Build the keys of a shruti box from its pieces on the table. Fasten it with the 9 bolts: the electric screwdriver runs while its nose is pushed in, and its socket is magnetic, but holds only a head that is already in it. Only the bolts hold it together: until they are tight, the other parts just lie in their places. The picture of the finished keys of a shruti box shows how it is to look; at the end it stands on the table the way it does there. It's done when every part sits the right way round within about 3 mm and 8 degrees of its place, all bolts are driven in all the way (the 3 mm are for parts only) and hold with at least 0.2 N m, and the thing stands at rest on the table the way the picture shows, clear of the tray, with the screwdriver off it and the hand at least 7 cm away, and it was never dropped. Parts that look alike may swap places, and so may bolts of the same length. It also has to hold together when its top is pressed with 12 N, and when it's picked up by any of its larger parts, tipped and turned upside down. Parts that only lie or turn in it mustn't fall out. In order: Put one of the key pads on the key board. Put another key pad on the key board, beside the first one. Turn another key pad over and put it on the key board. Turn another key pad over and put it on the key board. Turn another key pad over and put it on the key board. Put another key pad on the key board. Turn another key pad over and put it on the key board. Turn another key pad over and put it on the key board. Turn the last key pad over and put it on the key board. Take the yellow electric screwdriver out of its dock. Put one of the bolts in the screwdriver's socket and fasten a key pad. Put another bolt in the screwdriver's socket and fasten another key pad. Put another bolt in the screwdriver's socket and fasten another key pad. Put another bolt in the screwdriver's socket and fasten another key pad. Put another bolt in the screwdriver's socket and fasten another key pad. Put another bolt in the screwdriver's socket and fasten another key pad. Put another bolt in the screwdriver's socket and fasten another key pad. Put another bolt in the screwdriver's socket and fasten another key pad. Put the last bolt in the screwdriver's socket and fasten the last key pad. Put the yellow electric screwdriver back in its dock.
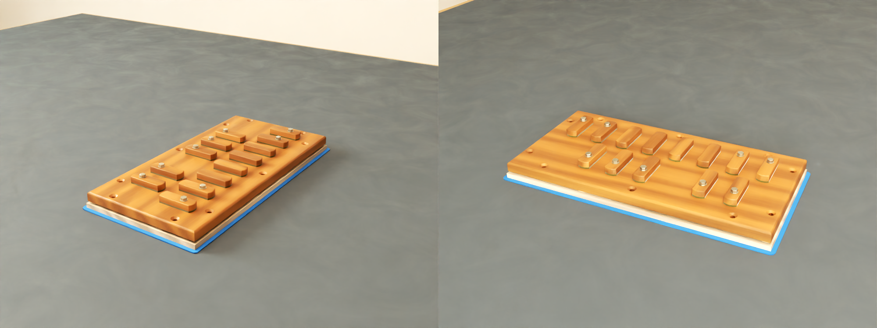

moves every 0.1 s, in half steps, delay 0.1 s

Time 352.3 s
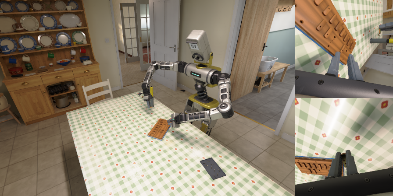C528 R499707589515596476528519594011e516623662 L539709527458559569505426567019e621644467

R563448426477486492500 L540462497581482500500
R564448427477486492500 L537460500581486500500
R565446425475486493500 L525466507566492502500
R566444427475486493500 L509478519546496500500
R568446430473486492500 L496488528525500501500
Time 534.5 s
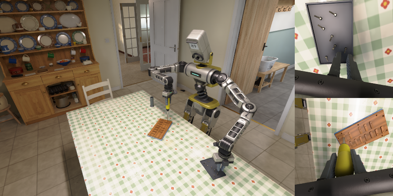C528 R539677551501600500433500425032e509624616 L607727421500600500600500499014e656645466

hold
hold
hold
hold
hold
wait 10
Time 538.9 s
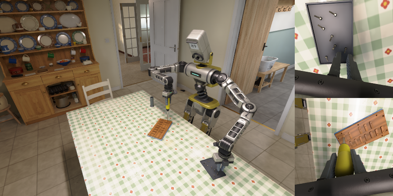C528 R539677551501600500433500425032e509624616 L607727421500600500600500499014e656645466

hold
hold
hold
hold
hold
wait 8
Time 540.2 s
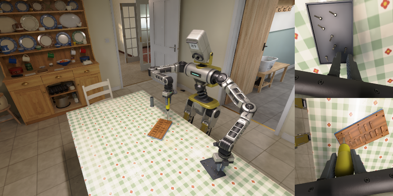C528 R539677551501600500433500425032e509624616 L607727421500600500600500499014e656645466

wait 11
L500504500500500500494
R500504500 L500514500
R499510498 L502522501
R499512498 L502518501
R499510498 L502510501
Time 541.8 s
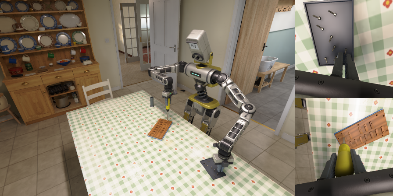C528 R539678551500600500433500425032e509625616 L607730421500600500600500499007e655646466

R498506499 L500506500
R498502499 L500506500
hold
R501500498 L500504500
R500502500
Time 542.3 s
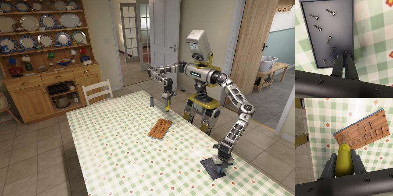C528 R538680550501600500433500425032e509626616 L607732421500600500600500499007e654647466

L502504499
hold
R500498500 L502502501
L499502502
R498500499 L500504500
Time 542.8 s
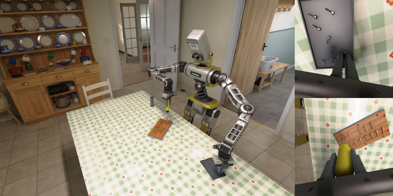C528 R538681550501600500433500425032e509626616 L607732420500600500600500499007e654647466

hold
hold
R501502498
R501504498
hold
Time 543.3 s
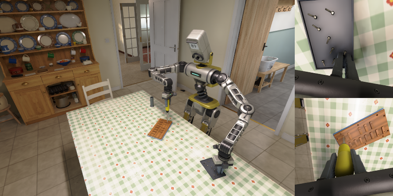C528 R538681550501600500433500425032e509626616 L607733421500600500600500500007e654648466

R500504500 L500502500500500500493
hold
hold
hold
hold
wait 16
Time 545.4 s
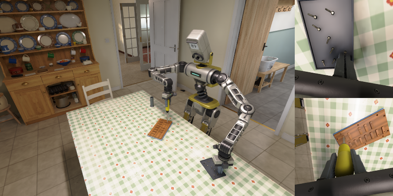C528 R538681550500600500433500425032e509626616 L607733420500600500600500500001e654647466

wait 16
R500502500
R500496500
R498492499
R500492500
hold
hold
R501500498
hold
